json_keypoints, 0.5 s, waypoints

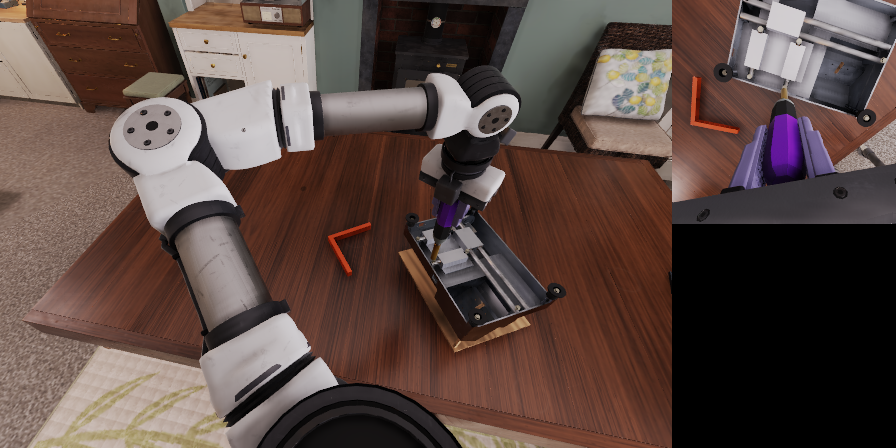R 665 -109 290, 13 -8 -99, -52 -86 0, 29. Base. Head 11 48. Camera 248 15 694, 66 13 -74, 19 -98 0
{"arm": {"points": [649.6, -99.8, 408.7, 677.9, -88.1, 290.2, 652.6, -129.8, 290.0]}, "base": [0.0, 0.0, 0.000], "head": [0.189, 0.839]}

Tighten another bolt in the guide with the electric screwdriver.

{"arm": {"points": [650.3, -101.6, 402.5, 675.6, -94.9, 283.9, 656.4, -126.6, 283.8]}, "base": [-0.1, -0.2, 0.000]}
